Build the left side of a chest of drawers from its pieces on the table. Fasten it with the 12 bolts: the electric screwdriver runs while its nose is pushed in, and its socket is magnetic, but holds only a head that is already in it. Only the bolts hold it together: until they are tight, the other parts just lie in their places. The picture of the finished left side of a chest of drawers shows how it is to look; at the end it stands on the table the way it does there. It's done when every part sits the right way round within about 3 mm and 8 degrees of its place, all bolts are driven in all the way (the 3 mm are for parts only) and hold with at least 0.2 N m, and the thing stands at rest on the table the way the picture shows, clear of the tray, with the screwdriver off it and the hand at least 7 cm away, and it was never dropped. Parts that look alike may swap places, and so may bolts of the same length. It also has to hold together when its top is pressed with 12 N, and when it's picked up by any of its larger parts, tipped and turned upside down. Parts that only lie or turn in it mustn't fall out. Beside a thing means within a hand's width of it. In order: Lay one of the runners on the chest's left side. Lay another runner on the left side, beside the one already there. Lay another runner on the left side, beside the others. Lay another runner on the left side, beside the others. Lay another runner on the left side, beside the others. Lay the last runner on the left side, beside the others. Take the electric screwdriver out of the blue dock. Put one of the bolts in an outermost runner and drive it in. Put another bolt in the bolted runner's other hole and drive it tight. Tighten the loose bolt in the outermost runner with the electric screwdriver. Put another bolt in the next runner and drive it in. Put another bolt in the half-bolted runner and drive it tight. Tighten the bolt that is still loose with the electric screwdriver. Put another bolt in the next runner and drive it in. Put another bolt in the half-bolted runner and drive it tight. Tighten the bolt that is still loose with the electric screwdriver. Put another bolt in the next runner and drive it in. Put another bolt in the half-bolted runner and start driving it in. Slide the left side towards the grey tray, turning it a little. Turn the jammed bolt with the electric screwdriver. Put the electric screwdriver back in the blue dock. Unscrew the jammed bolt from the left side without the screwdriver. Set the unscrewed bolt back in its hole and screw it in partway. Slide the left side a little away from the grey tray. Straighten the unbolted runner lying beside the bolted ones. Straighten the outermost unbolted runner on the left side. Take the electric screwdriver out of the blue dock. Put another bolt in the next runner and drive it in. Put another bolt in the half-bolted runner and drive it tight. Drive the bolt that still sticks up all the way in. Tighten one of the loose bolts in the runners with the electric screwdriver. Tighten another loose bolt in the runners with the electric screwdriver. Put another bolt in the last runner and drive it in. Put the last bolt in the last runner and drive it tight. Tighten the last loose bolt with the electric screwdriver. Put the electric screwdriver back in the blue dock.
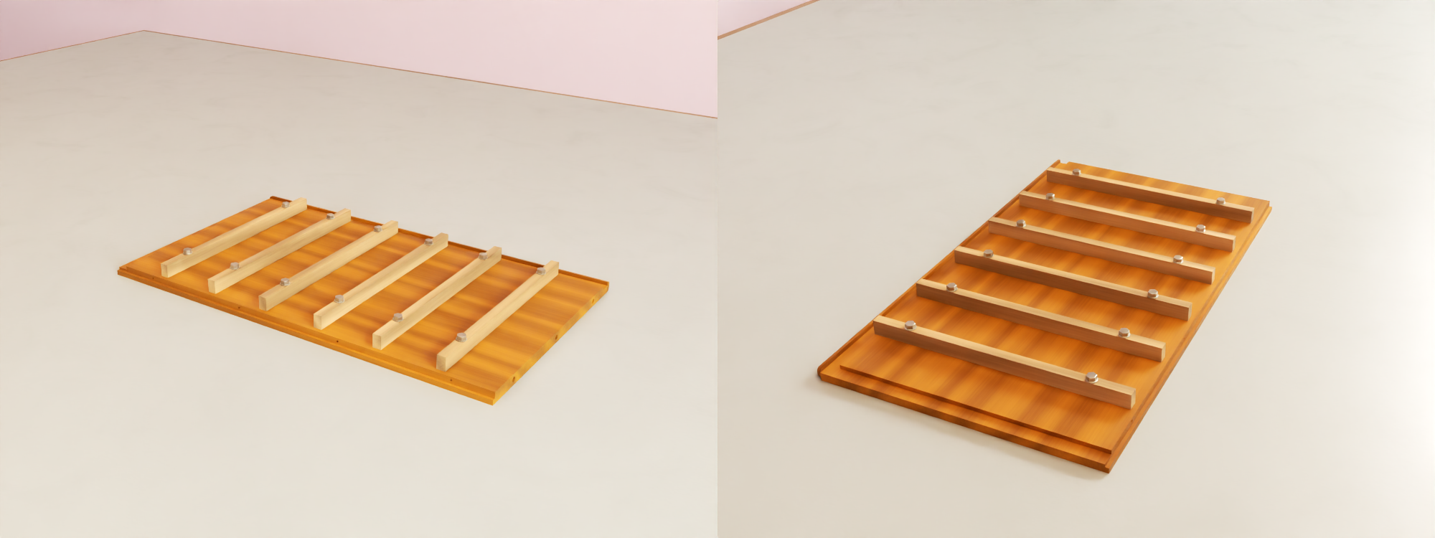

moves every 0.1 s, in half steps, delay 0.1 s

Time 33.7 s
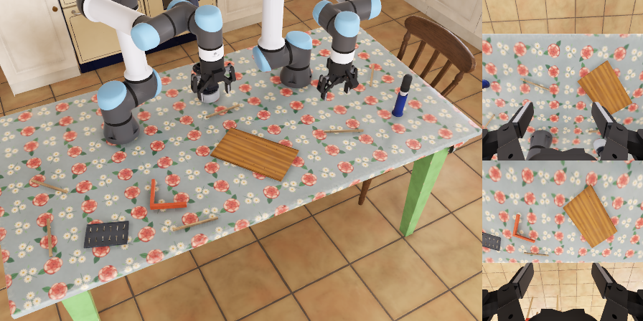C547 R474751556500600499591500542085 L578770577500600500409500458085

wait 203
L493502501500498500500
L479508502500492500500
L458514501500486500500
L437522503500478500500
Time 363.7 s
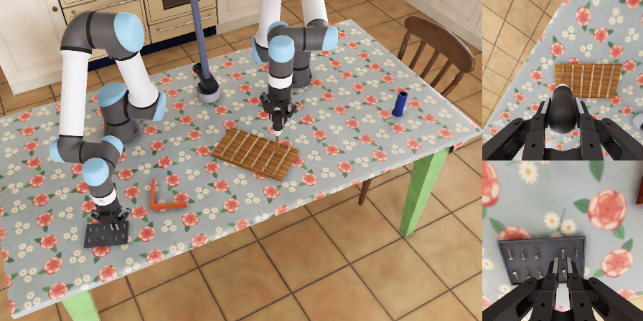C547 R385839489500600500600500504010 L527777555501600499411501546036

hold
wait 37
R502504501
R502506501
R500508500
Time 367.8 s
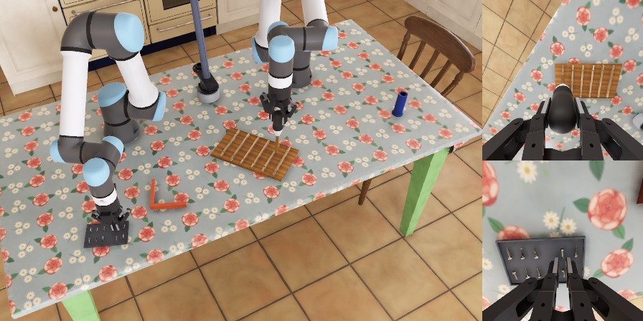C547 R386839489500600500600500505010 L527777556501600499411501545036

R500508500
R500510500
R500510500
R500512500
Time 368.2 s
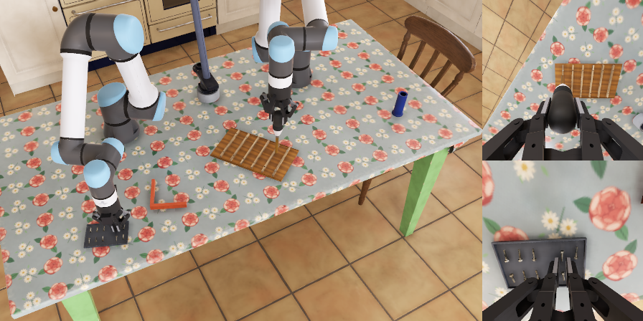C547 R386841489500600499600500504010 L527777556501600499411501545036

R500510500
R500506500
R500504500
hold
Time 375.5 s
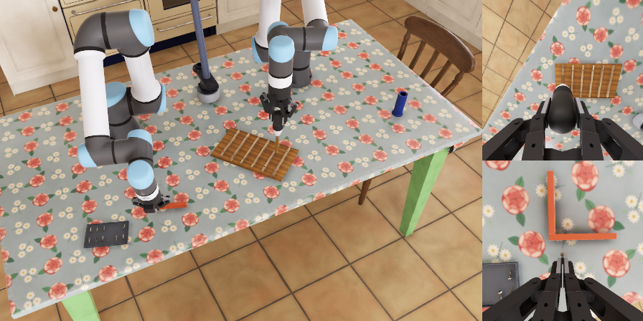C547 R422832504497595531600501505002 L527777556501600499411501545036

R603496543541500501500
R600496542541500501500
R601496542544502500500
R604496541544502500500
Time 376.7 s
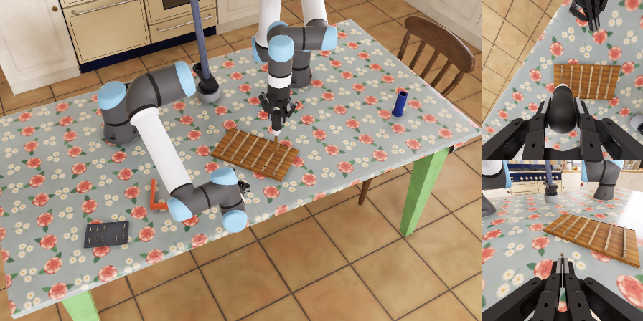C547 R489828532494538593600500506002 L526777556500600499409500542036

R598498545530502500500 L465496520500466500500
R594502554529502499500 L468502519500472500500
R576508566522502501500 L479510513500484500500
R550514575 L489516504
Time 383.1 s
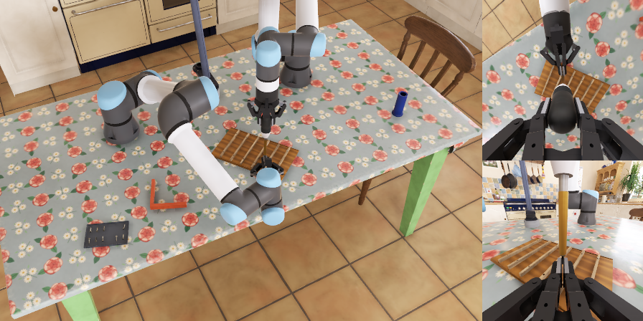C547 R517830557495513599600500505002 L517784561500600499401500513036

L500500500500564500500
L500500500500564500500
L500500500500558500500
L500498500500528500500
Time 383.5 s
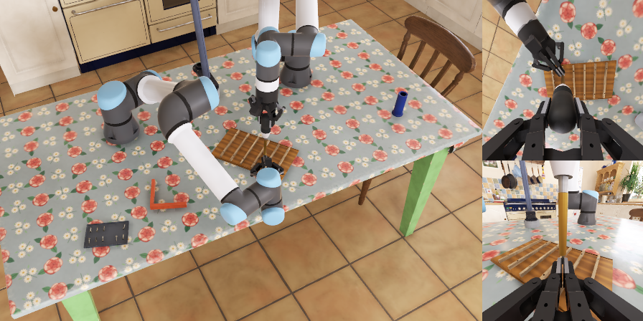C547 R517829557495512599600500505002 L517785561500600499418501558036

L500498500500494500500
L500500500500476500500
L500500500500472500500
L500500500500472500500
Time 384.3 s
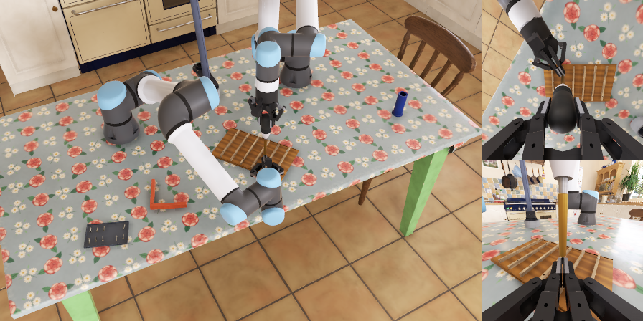C547 R517830557495512599600500505002 L517785561500600499411501546036

hold
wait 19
R500500500500500500514
R500500500500500500507
L500500500
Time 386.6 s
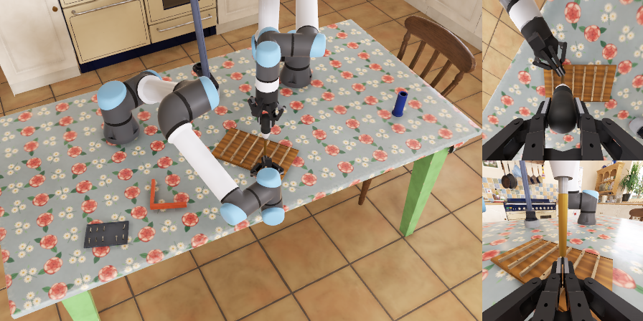C547 R517830557495513599600500505004 L517785561500600499411501545036

hold
hold
hold
R499500497
R502498486
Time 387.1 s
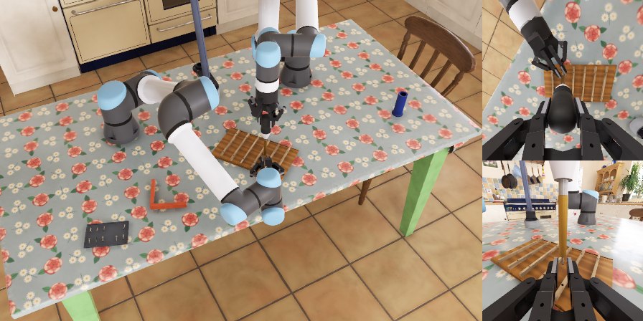C547 R517830557495512599600500505013 L517785561500600499411501545036

R509498475498498499500
R524502480487492499500
R540506494475484498500 L500502500
R551508509465478495500 L500514500
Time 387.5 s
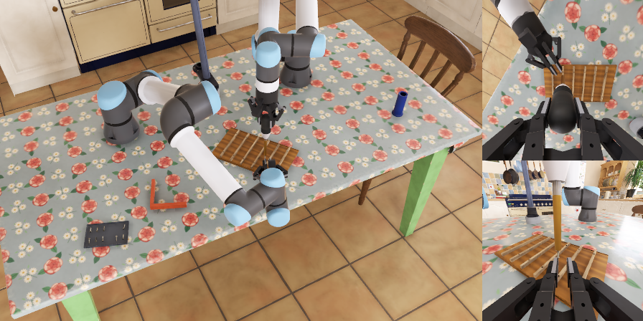C547 R521830553491519598600500509013 L517785561500600499411501545036

R551512523461476494487 L502528501
R551510527458476490500 L502536501
R550514524459476489500 L500540500
R545524522462476488500 L499532502
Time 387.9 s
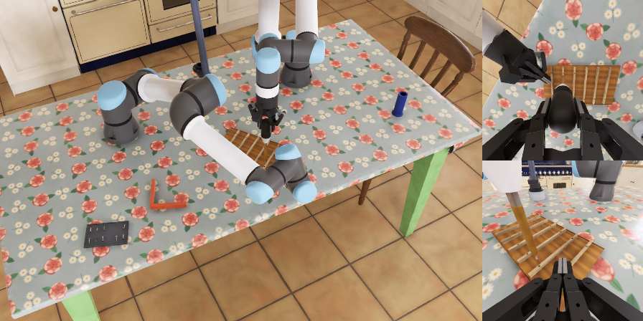C547 R532832557476547585596499527000 L517792561500600499411501545036

R535538520467480490500 L499520502
R521538511479488493500 L500506500
R507532503489496495500 L500502500
R500524500
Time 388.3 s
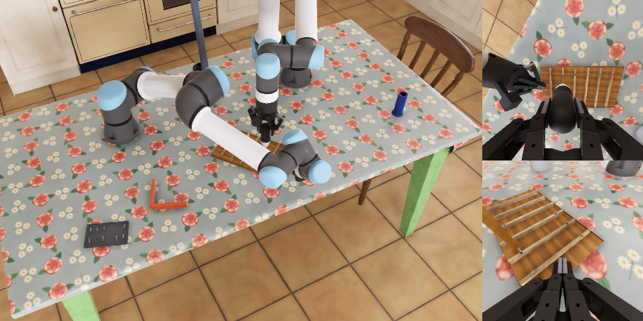C547 R538839560470564571592500539000 L517796561500600499411501545036

R500514500
R500508500
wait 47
L501500498
hold
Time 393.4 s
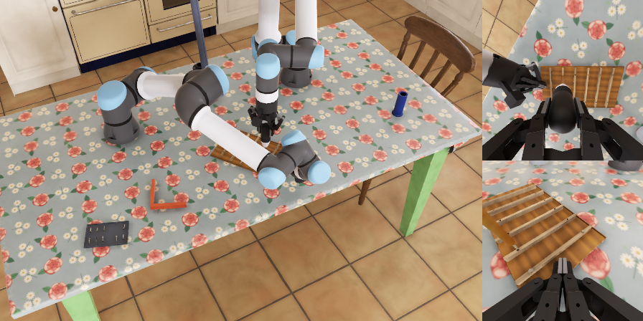C547 R538841560471565570592500539000 L517796561500600499411501545036

L501502498
L500502500
L500504500
L500502500
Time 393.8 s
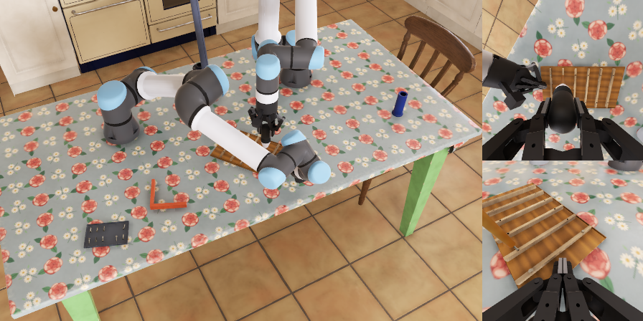C547 R538841560471565570592500539000 L517797560500600499411501545036

L500504500
L500504500
L500504500
L500504500
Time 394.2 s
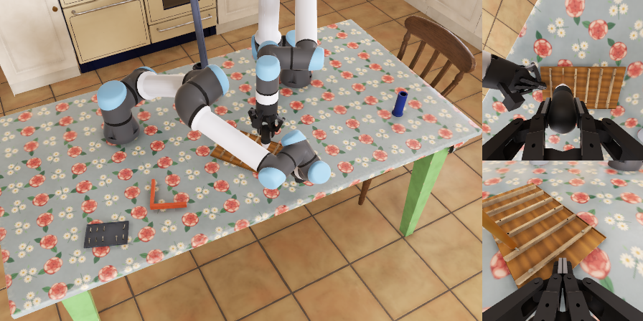C547 R538841560471565570592500539000 L517798560500600499411501545036

L500506500
L501506503
hold
L500500500
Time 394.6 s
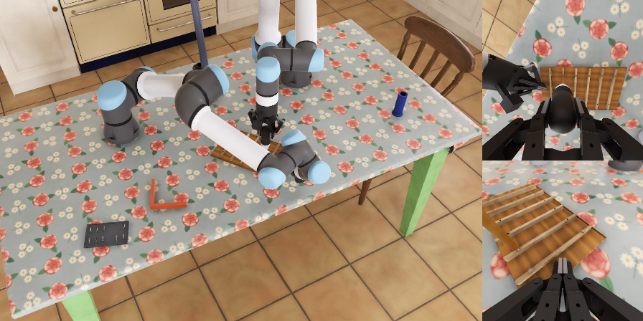C547 R538841560471565570592500539000 L518799561500600499411501545036

L501502498
hold
L501502498
hold
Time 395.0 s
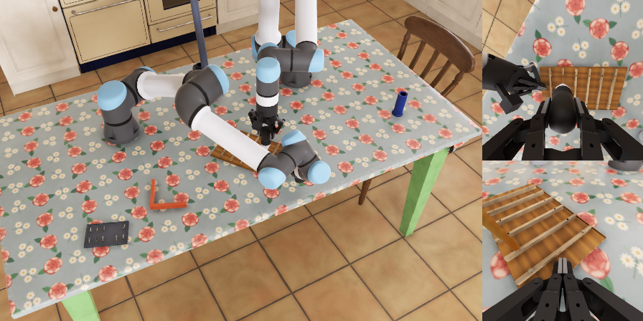C547 R538841560471565570592500539000 L518800560500600499411501545036

L502502501
L501500503
hold
L499500502
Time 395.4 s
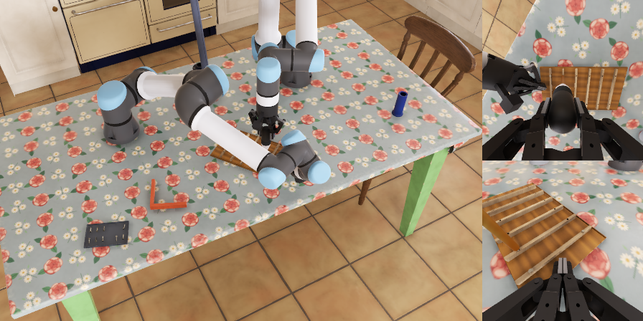C547 R538841560471565570592500539000 L518800561500600499411500545036

L497500501
hold
L496500498
hold
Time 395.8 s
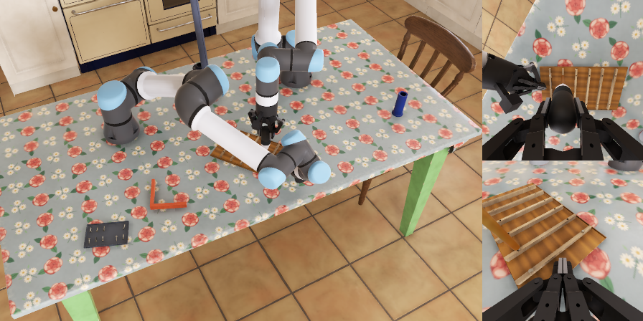C547 R538841560471565570592500539000 L517800561501600499411501545036

L499500497
L501500498
L503500497
L503500499
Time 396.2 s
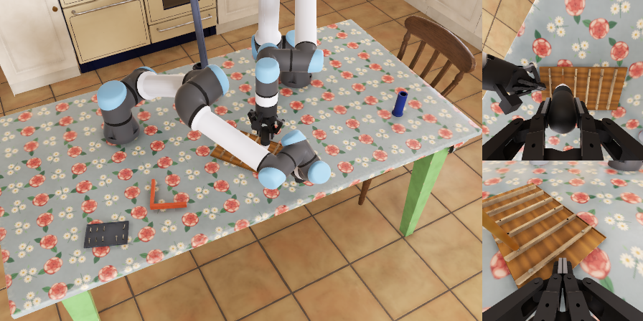C547 R538841560471565570592500539000 L517800560500600499411501545036

L502500501
L501500503
hold
hold
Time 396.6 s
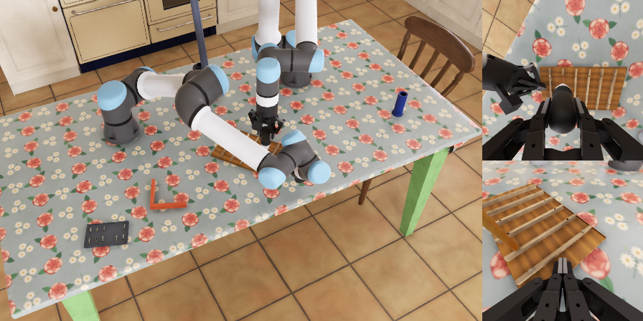C547 R538841560471565570592500539000 L518800560500600499411500545036

L500500500
hold
hold
hold
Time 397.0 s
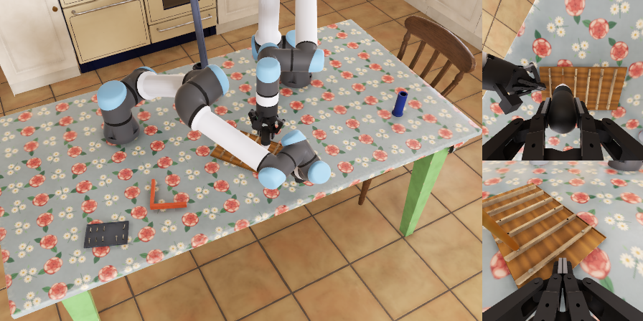C547 R538841560471565570592500539000 L518800561500600499411500545036

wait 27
L500504500
L500508500
L500508500
L500508500
L500508500
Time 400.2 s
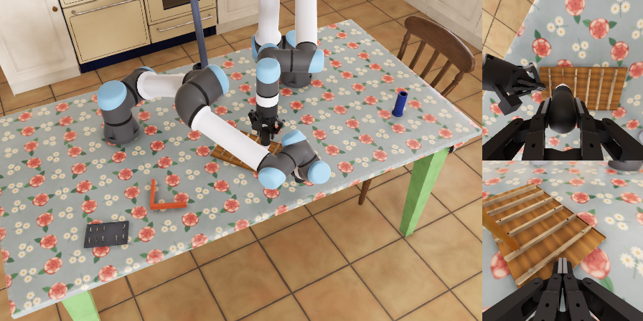C547 R538841560471565570592500539000 L517800561500600499411500545036

L500508500
L500508500
L500510500
hold
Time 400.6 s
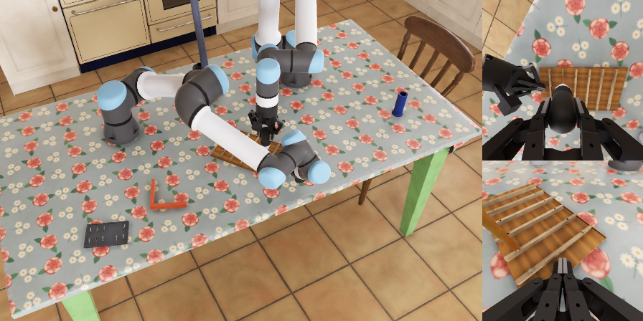C547 R538841560471565570592500539000 L517801560500600499411500545036

hold
hold
L502510501
hold
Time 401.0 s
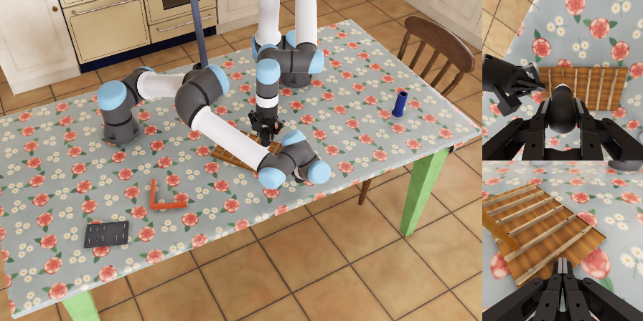C547 R538841560471565570592500539000 L517801560500600499411500545036

hold
L500508500
hold
hold
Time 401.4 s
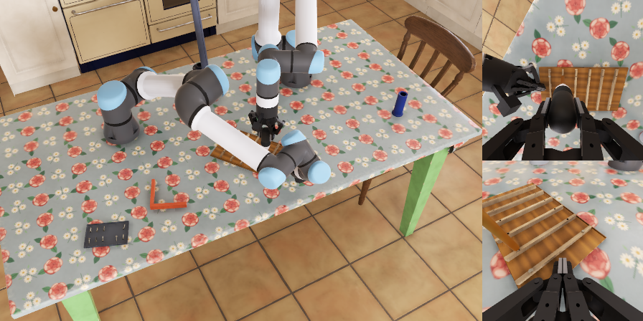C547 R538841560471565570592500539000 L518801560500600499411500545036

hold
hold
hold
hold
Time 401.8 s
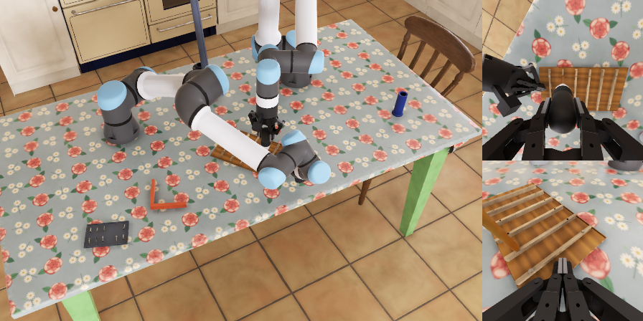C547 R538841560471565570592500539000 L518801560500600499411500545036

hold
hold
hold
hold
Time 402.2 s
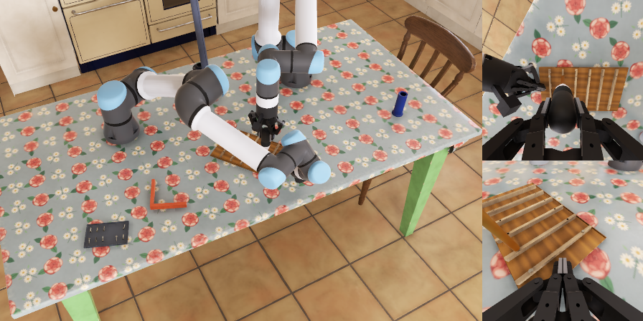C547 R538841560471565570592500539000 L518801560500600499411500545036

hold
hold
hold
hold
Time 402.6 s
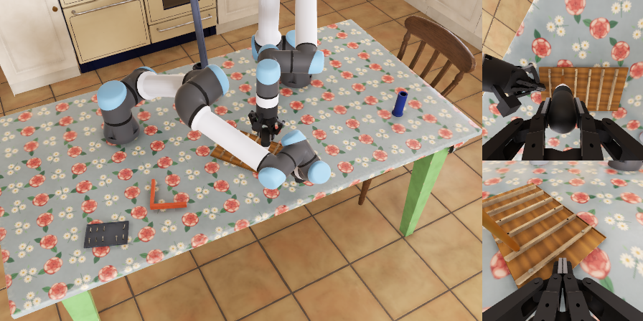C547 R538841560471565570592500539000 L518801560500600499411500545036

hold
hold
hold
hold
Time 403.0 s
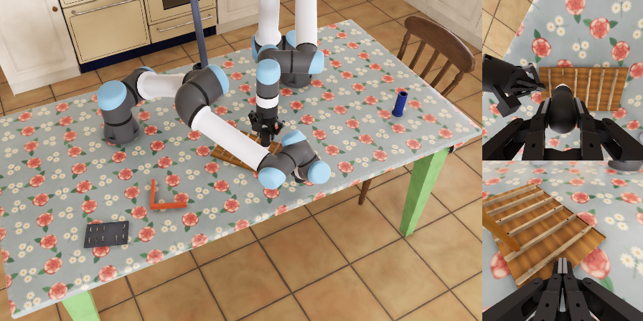C547 R538841560471565570592500539000 L518801560500600499411500545036

hold
hold
hold
hold
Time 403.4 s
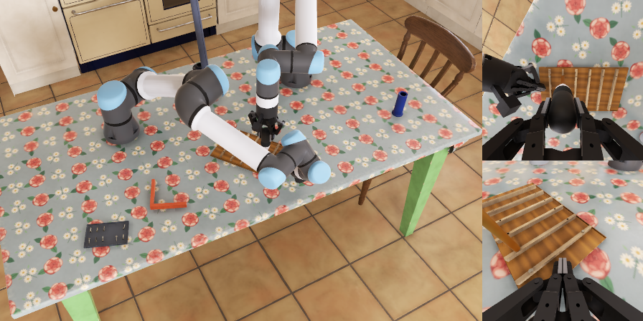C547 R538841560471565570592500539000 L518801560500600499411500545036

hold
hold
hold
hold
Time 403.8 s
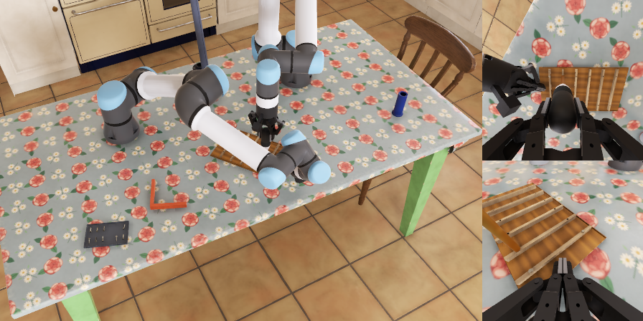C547 R538841560471565570592500539000 L518801560500600499411500545036

hold
hold
hold
hold
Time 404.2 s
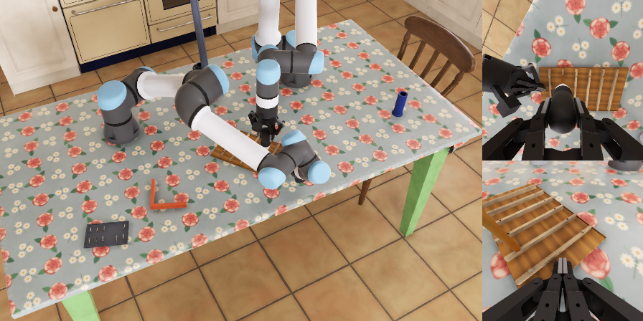C547 R538841560471565570592500539000 L518801560500600499411500545036

hold
hold
hold
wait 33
L500500500
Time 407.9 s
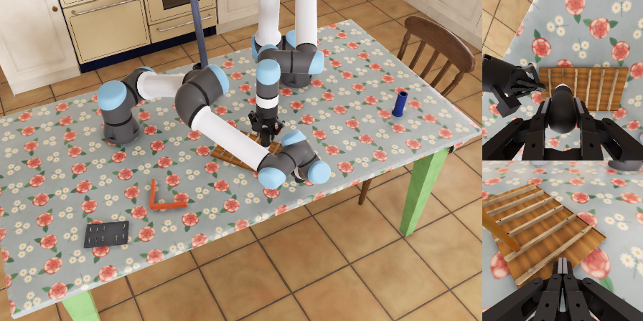C547 R538841560471565570592500539000 L518801560500600499411500545036

L500494500
L500484500
L502468501
L502446501
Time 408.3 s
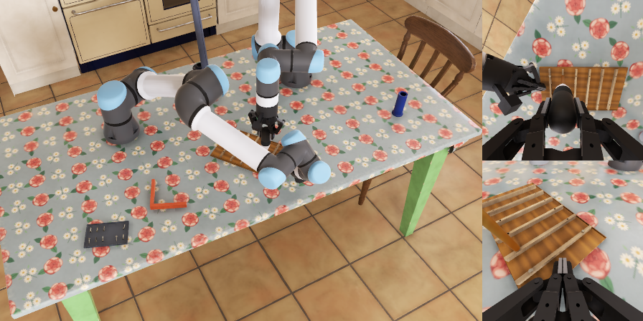C547 R538841560471565570592500539000 L518799561500600499411501545036

L499432502
R500500500500498500514 L500424500
R500484500 L500426500
R494464493498500499503 L500436500
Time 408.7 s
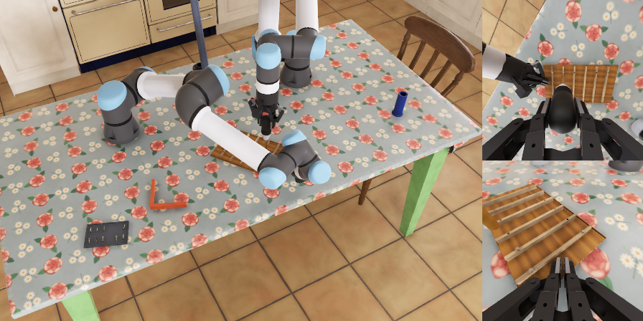C547 R538841560470564570592500539021 L518785561500600499411501545036

R487446479 L498452499
R465454465496502498500 L498474499
R432474455495502498500
R412490452491502496500
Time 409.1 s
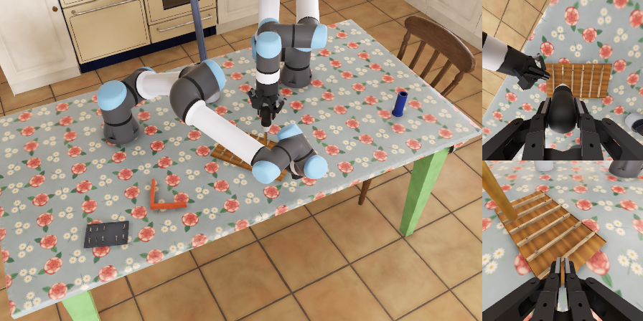C547 R532831555472567569592500538005 L517776561500600499411501545036

R407498453489504495500
R409496453486504496500
R405498452485502495500
R409498453485502495505
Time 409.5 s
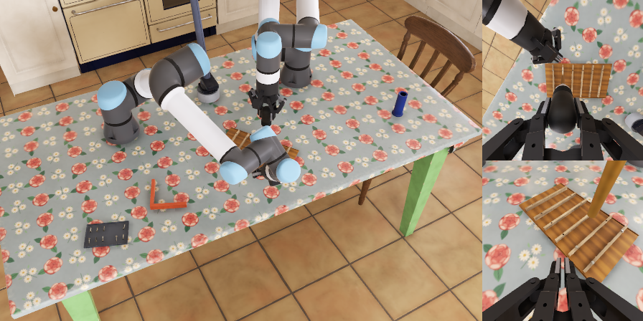C547 R512831544476572564593500536005 L517777561500600499411501545036

R408500451483504495500
R409498449483504495500
R410496452483504495500
R410498452481504494500
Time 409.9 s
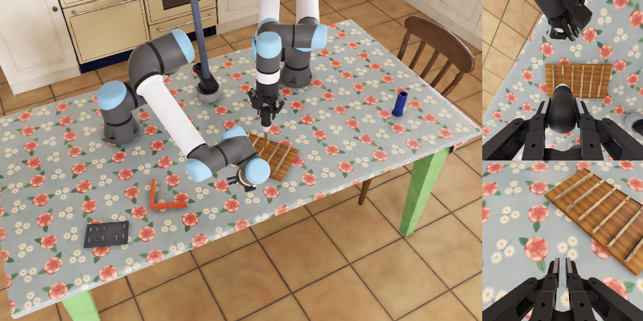C547 R491831533481580556595500533009 L517777561500600499411501545036

R408498451481504494500
R407498453480504496500
R407498453480504496500
R405498452480506496500
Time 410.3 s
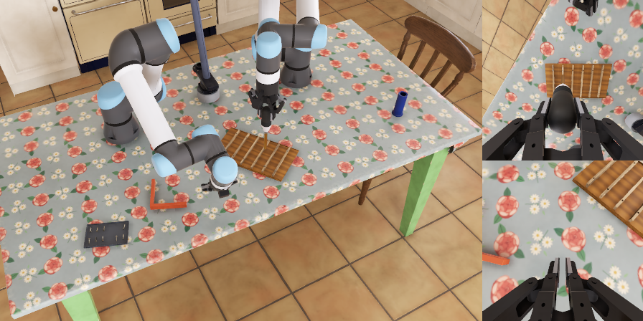C547 R471831523487588545596500529009 L517777561500600499411501545036

R405498452480506496500
R408498451480504496500
R408500451480504496500
R408500451480504496500
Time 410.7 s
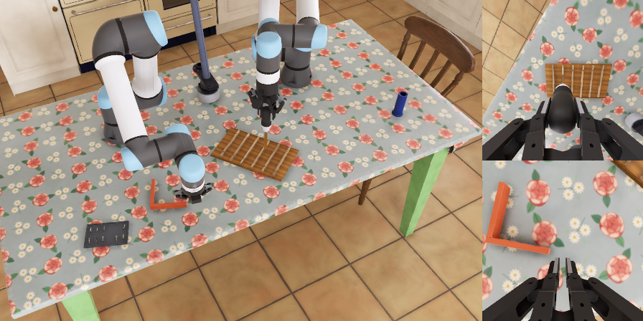C547 R450830512492594533597499525009 L517777561500600499411501545036

R410498452481504498500
R410498452481504498500
R410500452482506496500
R408500451484506497500
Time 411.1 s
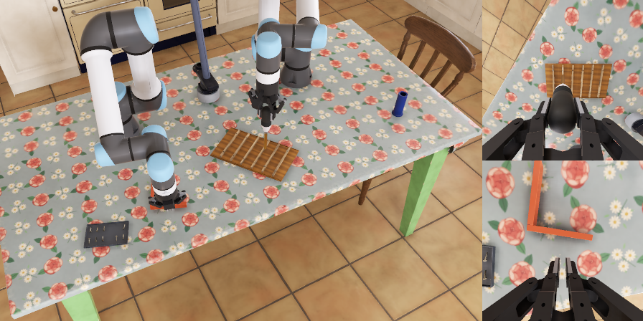C547 R430830502496598520598500521009 L517777561500600499411501545036

R407500453483504499500
R406498450483502499500
R407500448486504498500
R406502450487504499500
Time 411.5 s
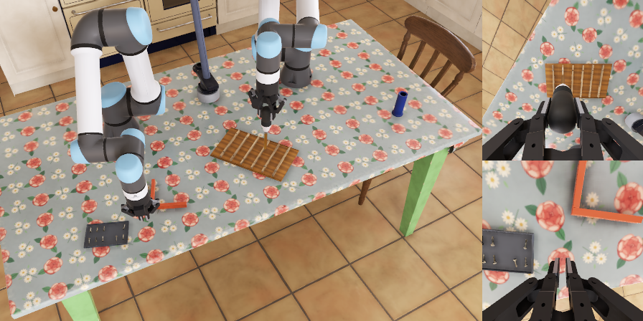C547 R409830491499600509598500518009 L517777561500600499411501545036

R406506450487502499500
R421516456489502500500
R438532468493502501500
R462538481496502500500
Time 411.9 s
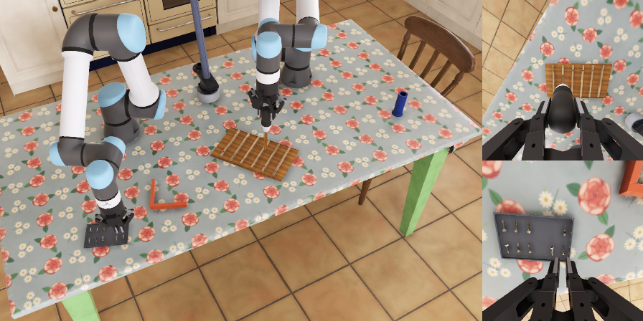C547 R390833481500600501599500516009 L518777561500600499411501545036

R486532492
R499520497
hold
hold
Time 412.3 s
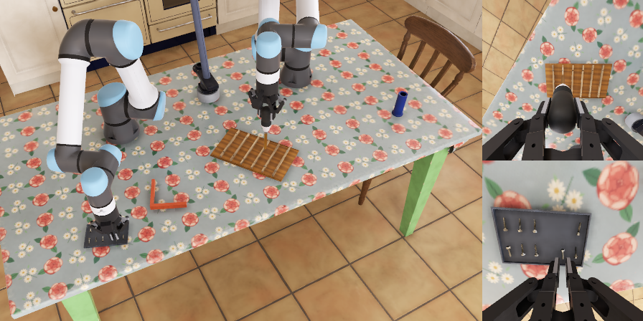C547 R387839479500600499599500515009 L517777561500600499411501545036

hold
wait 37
R500502500
R501504498
R501508498
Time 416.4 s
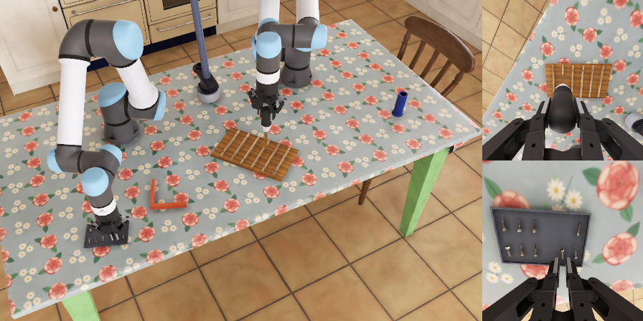C547 R387839479500600499599500515009 L517777561500600499411501545036

R500508500
R500508500
R501510498
R500512500
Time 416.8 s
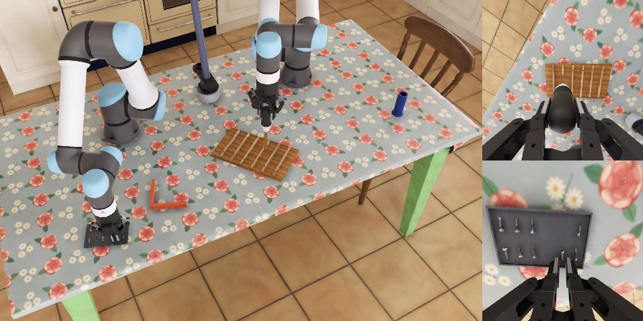C547 R387840479500600499599500515009 L517777561500600499411501545036

R500512500
R500510500
R500508500
hold
